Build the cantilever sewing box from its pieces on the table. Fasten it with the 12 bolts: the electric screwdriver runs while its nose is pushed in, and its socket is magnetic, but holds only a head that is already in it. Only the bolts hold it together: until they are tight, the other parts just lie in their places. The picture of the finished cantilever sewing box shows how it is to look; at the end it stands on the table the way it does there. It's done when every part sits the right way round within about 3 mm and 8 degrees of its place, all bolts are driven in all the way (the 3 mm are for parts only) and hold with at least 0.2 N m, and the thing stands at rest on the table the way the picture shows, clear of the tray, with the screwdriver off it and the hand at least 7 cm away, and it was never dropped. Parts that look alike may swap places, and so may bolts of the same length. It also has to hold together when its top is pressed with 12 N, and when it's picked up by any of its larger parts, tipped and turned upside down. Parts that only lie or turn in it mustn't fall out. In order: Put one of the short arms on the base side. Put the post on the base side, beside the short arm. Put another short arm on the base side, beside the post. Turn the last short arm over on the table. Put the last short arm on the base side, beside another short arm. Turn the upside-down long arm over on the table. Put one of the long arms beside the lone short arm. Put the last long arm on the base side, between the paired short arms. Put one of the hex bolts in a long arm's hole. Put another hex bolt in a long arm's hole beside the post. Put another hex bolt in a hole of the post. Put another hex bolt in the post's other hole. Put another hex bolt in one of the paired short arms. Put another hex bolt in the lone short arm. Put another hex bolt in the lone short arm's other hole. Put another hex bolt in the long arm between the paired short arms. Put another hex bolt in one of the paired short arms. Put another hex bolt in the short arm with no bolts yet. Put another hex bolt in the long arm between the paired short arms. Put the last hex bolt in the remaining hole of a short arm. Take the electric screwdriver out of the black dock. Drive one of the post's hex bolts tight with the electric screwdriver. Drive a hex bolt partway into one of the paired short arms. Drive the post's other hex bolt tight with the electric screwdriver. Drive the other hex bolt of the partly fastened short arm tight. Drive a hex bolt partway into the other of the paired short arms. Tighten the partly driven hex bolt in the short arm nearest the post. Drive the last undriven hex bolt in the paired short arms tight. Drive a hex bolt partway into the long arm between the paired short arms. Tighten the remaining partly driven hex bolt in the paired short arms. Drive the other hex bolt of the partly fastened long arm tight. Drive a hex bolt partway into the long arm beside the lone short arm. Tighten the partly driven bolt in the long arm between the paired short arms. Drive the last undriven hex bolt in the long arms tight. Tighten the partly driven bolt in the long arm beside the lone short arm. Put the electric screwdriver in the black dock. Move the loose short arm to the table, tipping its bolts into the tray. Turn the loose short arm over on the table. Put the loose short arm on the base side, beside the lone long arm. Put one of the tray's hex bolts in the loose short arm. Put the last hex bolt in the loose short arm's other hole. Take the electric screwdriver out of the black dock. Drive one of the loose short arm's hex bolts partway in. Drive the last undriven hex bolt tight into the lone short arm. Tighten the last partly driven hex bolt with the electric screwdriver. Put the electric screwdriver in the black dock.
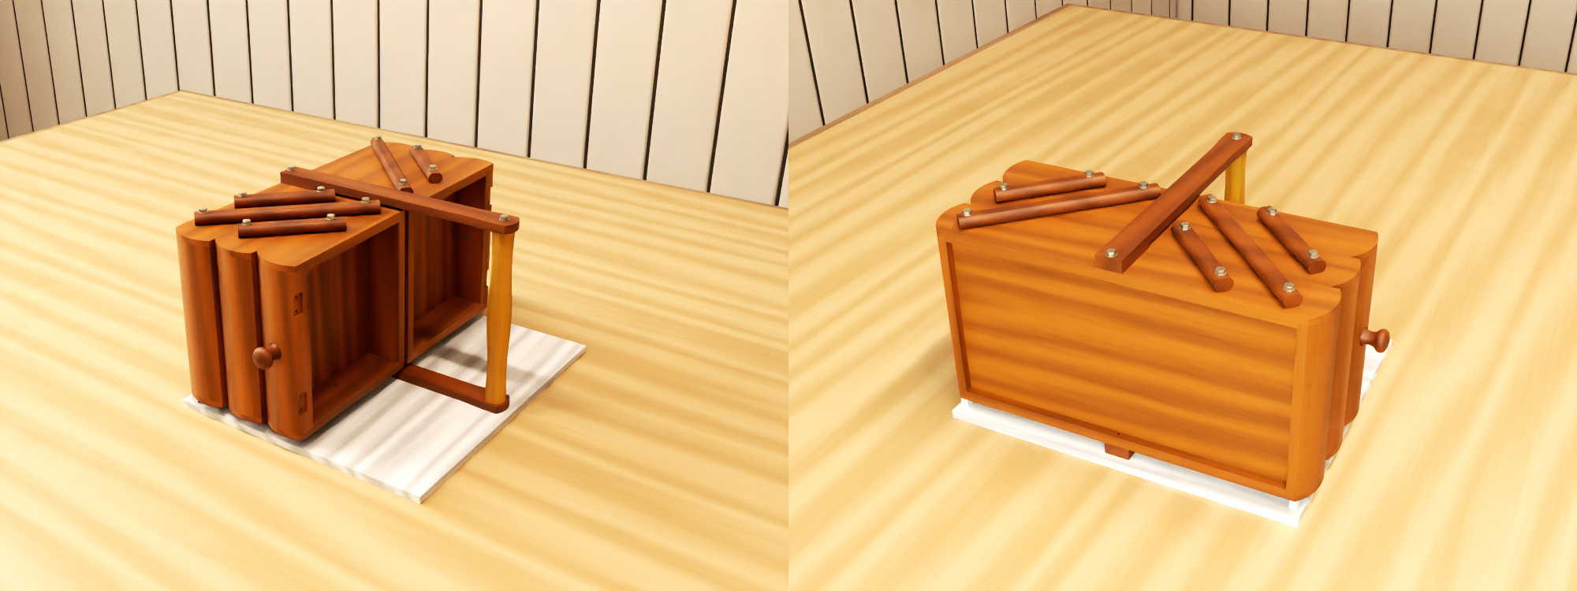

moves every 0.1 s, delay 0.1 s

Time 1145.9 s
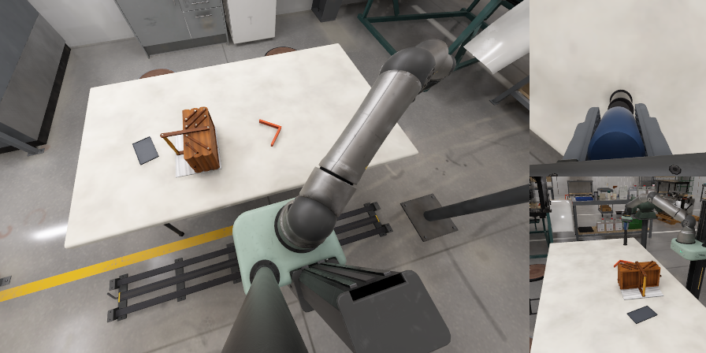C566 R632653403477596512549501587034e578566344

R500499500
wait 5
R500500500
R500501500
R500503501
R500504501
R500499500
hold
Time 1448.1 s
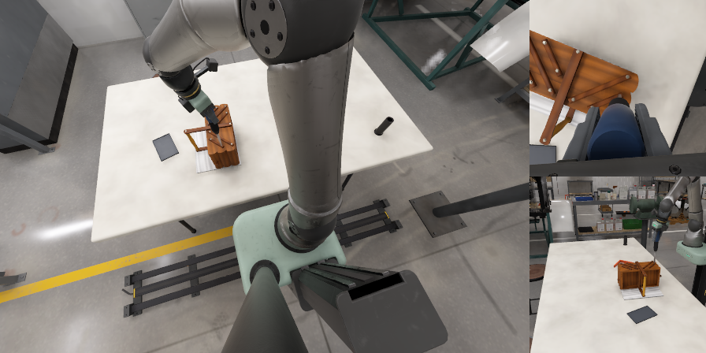C566 R455617360518597515564501423034e508519301

hold
R500503500
hold
R500503500
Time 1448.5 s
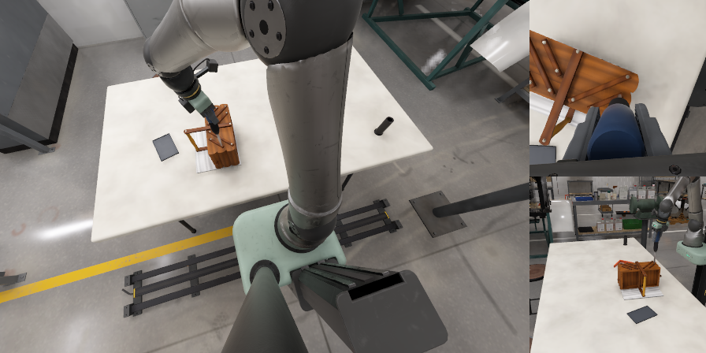C566 R455618360518597515564501423034e508519301

R500504500
hold
hold
hold
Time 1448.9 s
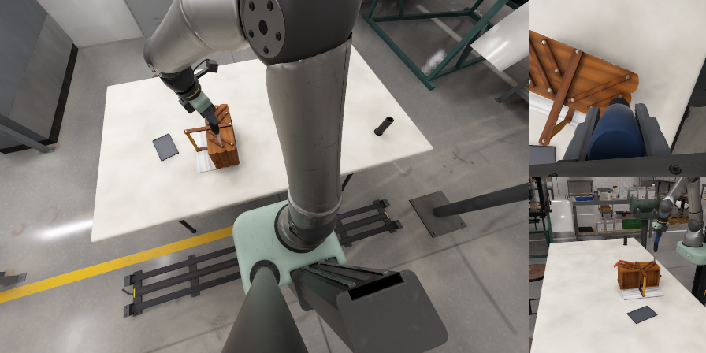C566 R455618360518597515564501423034e508519301

hold
hold
R500504500
hold
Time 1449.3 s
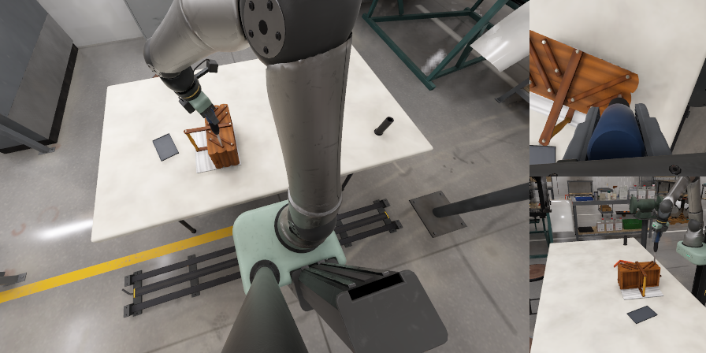C566 R455618360518597515564501423034e508519301

hold
hold
hold
hold
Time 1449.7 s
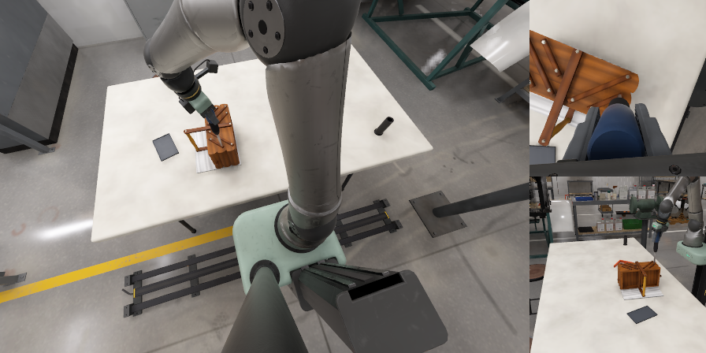C566 R455618360518597515564500423034e508519302

R500504500
hold
hold
hold
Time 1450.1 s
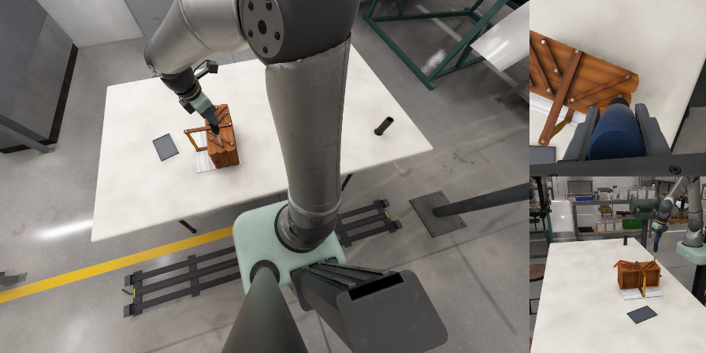C566 R455618360518597515564500423034e507519302

hold
hold
hold
Re502503502
